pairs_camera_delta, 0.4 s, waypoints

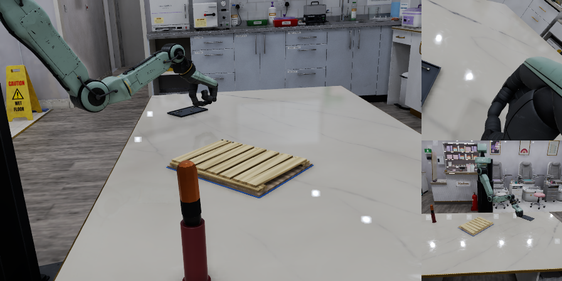R -27 -133 1644, 4 91 41, 88 -22 42, 0, tips 22 48 128, 25 64 130, 8 53 80, -13 50 71. Base. Camera 445, -5 -95 -32

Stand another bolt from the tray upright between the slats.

position x=+21 y=+25 z=-90 rotation rx=-1.6 ry=+11.3 rz=+3.3 thumb thumb_x=+0 thumb_y=+1 thumb_z=-1 index index_x=+0 index_y=-1 index_z=-1 middle middle_x=+0 middle_y=+0 middle_z=+0 ring ring_x=+0 ring_y=-1 ring_z=+0 | base forward=+0 left=+0 turn_left=+0.0
